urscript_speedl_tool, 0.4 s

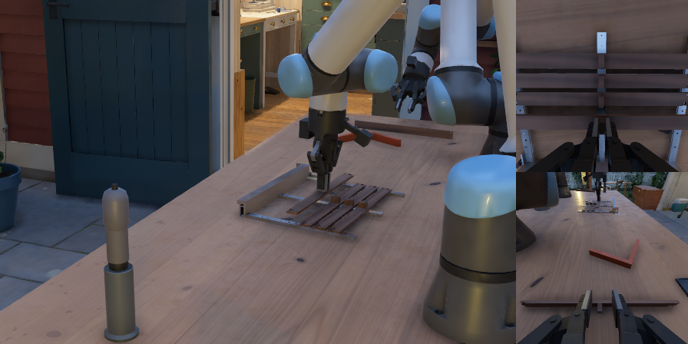R 437 433 2090, -36 57 -74, -90 0 44, 28. L 141 453 1429, -1 100 0, -48 0 -88, 7. Camera 513, 0 29 96, 100 -1 0

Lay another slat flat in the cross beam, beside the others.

speedl(in_tool([-0.039, 0.000, 0.012, 0.00, 0.00, 0.00]), a=5) # right
rq_move(172) # right
speedl(in_tool([0.000, 0.000, 0.000, 0.00, 0.00, 0.00]), a=5) # left
rq_move(255) # left
